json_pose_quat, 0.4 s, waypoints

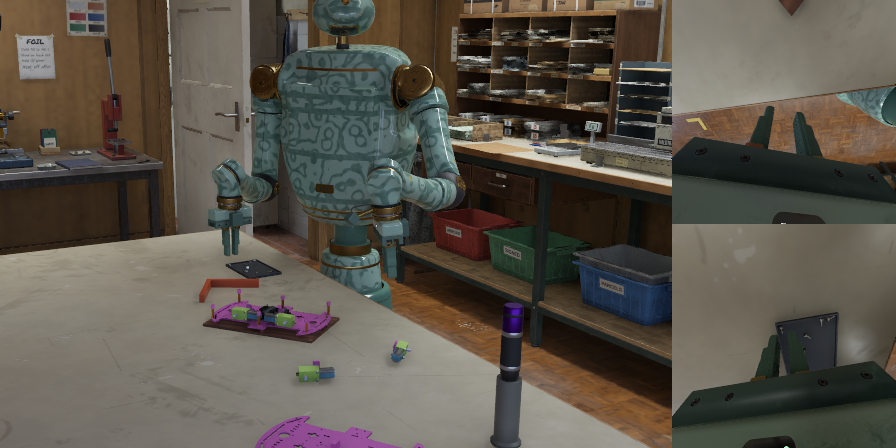R 341 -182 46, 0 0 -100, -91 41 0, 13. L 472 367 109, -6 6 -100, -79 -62 1, 28. Base. Camera 2063 1158 626, -84 -49 -23, -51 86 1
{"right": {"position": [0.341, -0.182, 0.046], "rotation": [0.001, 0.541, -0.841, -0.002], "gripper": 0.013}, "left": {"position": [0.472, 0.367, 0.109], "rotation": [0.014, -0.898, 0.438, 0.039], "gripper": 0.028}, "base": [0.000, 0.000, 0.000]}

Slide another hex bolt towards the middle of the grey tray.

{"right": {"position": [0.340, -0.187, 0.047], "rotation": [0.002, 0.500, -0.866, -0.002]}, "left": {"position": [0.472, 0.367, 0.108], "rotation": [0.016, -0.898, 0.438, 0.038]}}
